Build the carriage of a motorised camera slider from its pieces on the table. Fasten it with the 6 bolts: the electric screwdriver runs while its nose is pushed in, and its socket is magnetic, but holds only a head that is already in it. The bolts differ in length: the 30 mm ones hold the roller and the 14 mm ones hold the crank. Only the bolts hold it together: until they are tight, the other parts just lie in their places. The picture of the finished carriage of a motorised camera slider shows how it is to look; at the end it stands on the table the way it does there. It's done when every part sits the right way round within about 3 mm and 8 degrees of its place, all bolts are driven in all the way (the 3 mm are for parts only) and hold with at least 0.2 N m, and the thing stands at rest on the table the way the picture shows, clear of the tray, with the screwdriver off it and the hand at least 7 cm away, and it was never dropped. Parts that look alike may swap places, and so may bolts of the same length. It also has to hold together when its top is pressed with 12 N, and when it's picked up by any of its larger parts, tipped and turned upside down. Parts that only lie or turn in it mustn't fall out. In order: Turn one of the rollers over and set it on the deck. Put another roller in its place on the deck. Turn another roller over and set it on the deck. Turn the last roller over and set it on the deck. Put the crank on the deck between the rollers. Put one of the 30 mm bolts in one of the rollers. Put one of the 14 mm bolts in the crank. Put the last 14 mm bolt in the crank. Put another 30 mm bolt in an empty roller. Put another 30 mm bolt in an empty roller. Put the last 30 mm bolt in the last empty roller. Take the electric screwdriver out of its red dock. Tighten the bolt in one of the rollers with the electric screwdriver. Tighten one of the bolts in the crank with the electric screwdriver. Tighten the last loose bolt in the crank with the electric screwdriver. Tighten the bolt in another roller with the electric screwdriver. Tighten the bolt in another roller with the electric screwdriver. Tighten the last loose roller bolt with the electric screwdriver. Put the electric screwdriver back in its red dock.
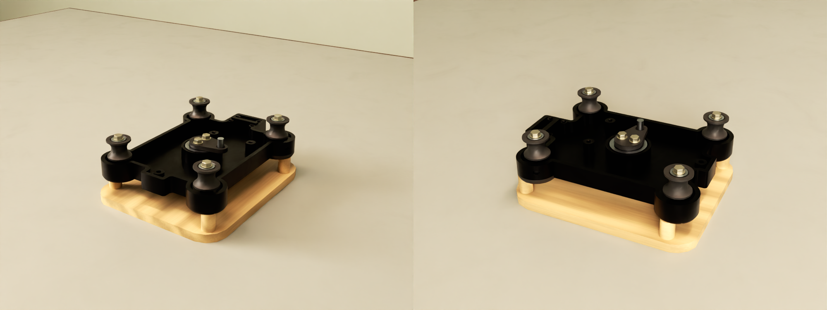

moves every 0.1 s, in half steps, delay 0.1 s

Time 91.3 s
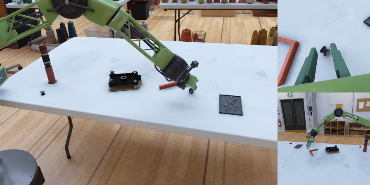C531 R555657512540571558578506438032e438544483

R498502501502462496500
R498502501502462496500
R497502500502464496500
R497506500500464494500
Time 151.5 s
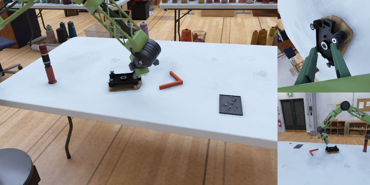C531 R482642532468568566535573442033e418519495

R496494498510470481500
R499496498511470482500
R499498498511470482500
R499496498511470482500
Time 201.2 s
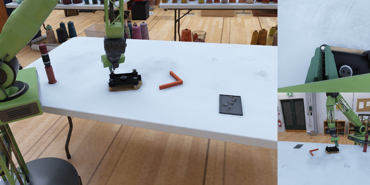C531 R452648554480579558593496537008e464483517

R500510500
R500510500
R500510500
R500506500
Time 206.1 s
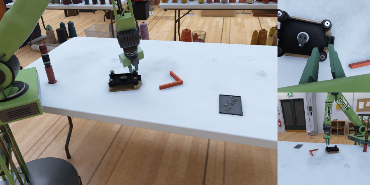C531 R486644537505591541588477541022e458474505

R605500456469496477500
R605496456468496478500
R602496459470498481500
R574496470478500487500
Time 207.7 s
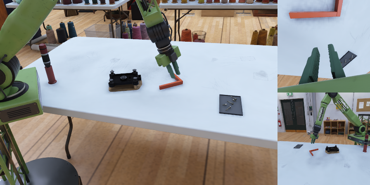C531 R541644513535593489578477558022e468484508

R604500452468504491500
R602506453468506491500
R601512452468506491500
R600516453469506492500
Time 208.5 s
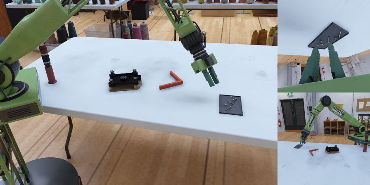C531 R584650493540575448582496557022e490513511

R582534460486508493500
R566536469491506492500
R540536481
R518528493
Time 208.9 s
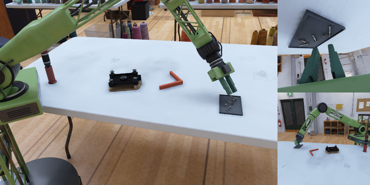C531 R598656486539569439585499553022e498526509

R507512496
hold
hold
hold
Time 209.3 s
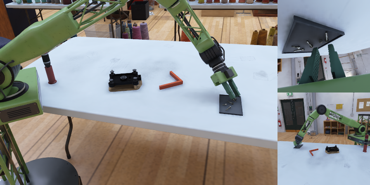C531 R601660485540568439585498553022e500530509

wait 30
R500500500500502500487
R500502497
R502504490
R504506486
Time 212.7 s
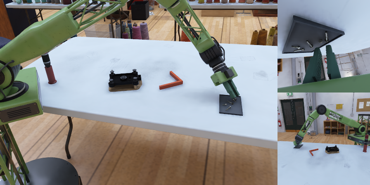C531 R601660484539568438585498552007e500530509

R507508486
R508510491
R506510492
R502510496
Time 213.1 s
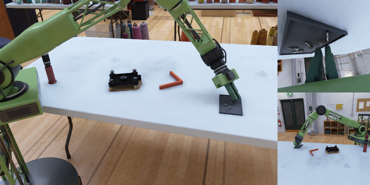C531 R602662482539568438585498552009e501532507

R500508500
R500506503
R500506503
R497504503
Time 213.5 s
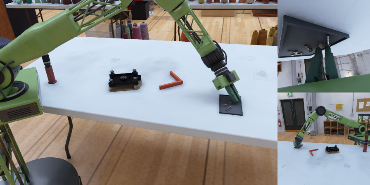C531 R602663481539568438585498552009e502533507

R497502505500500500492
hold
hold
hold
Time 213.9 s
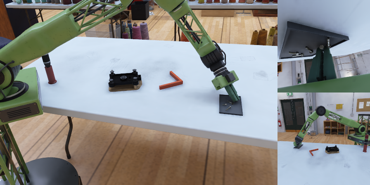C531 R602664482539568438585498552003e502533508

hold
hold
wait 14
R502500496
R503500495
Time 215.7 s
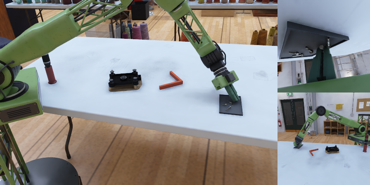C531 R602664482539568438585498552003e502533507

R505500493
R505498493
R506500492
R505500493
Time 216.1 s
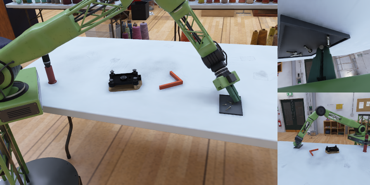C531 R603664480539568438585498552003e502534506

R503502495
R502500496500500500514
R500502497500500500504
R500500500
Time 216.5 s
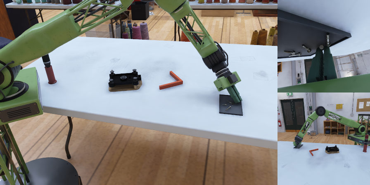C531 R603664479539568438585498552010e502534506

R498496501
R497492503500500500506
R495486507
R494486511
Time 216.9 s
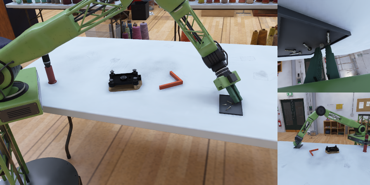C531 R603663480539568438585498552017e502533506

R492484512
R494488511
hold
R498498501
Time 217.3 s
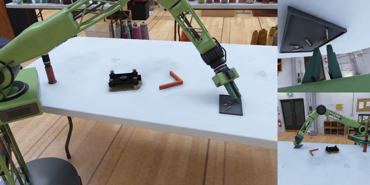C531 R601660482539568438585498552016e500530507

hold
R500500500
hold
hold
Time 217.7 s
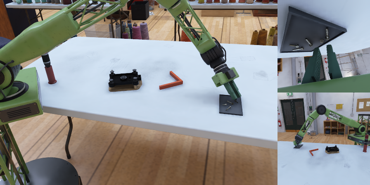C531 R601660482539568438585498552016e500530507

hold
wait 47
R500500500500500500497
R500506500500502500500
R500514500500506500500
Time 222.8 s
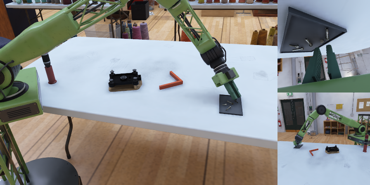C531 R601660482539568438585498552013e500530507

R502518499500508500500
R502516499
R500510500
hold
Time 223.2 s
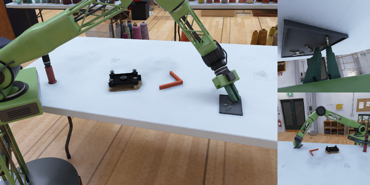C531 R601663482537568437587498549013e502534508

hold
R500500500500500500487
hold
hold
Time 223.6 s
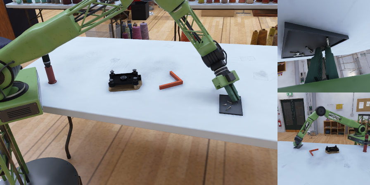C531 R601664482537568437587498549009e502534508

hold
hold
hold
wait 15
R498492501
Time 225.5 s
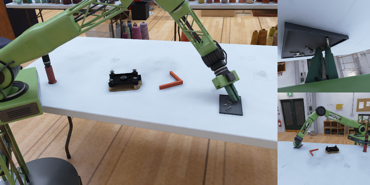C531 R601664482537568437587498549008e502534508

R496476501
R481460509498496504500
R458452518495490510500
R442454524492482515500
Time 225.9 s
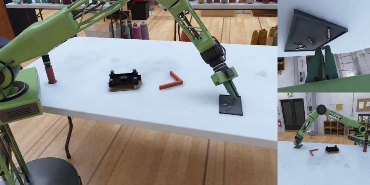C531 R597656484537568437585502552008e498526509

R440464526490476519500
R444472524488474523500
R450476522487474522500
R453480519487472522500
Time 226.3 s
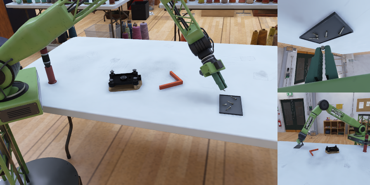C531 R585649489539569439572519566008e491515512

R453484519487472522500
R453484519487472522500
R453486522487472522500
R453490522487474522500
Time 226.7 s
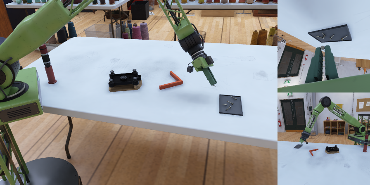C531 R576646493540569440555534576008e486509514

R452492521487474522500
R452494521489472520500
R452494521489472520500
R452494521487472522500
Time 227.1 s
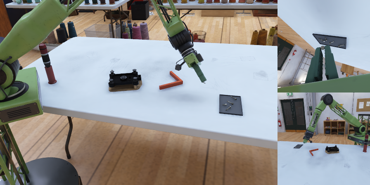C531 R565645498542570442532548582008e481502517

R452498521487472522500
R452498521487472522500
R453496519487472519500
R453498519487472519500
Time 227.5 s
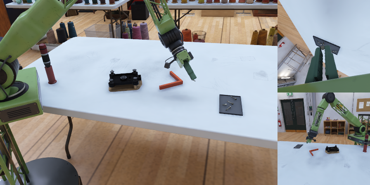C531 R553644503543571445502560580008e475496521

R453500519487472522500
R452500521487472522500
R455500521487472519500
R455500521487472519500
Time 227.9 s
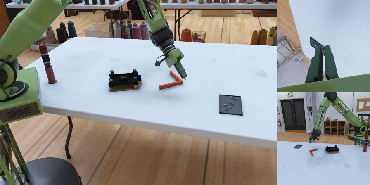C531 R544643507544572447479566572008e472493524

R455502521489472520500
R455502521489470520500
R453502522487470519500
R452502521487472519500
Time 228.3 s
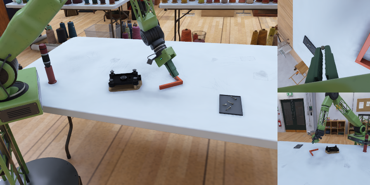C531 R533644512545574450452567556008e466489528

R450500519487472519500
R452500518487470519500
R453500519487470519500
R455500521489470518500
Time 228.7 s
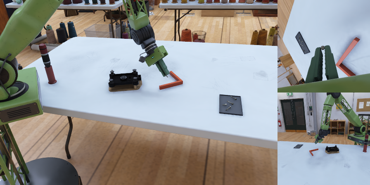C531 R522644516545576453432564537008e462486531

R453500522489470518500
R452500521486470517500
R453502522486470517500
R453502522489470518500
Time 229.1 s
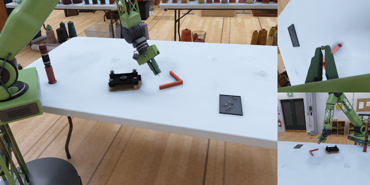C531 R512644521546577456419556514008e457483535

R453500519489470518500
R452500518488470516500
R453502519488468516500
R453500519488468516500
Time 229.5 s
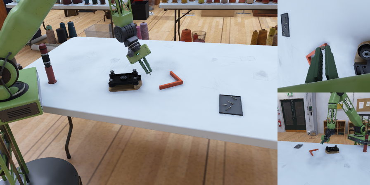C531 R502644525546579460412546489008e452481539

R452500518488470516500
R453500519488470516500
R455500518488468516500
R456500520489468515500
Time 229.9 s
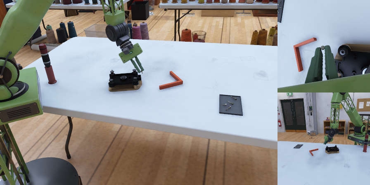C531 R492643529546581463413533464008e448479543

R453500519489468515500
R456500520489468515500
R455500521489468515500
R453502522488468513500
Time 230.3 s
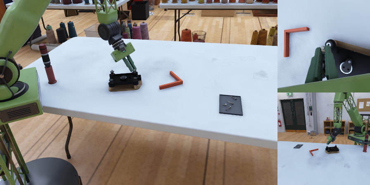C531 R484643532546582467420522444008e444477545

R446504523488468513500
R442510524488470513500
R437522525488474516500
R452534524491482514500
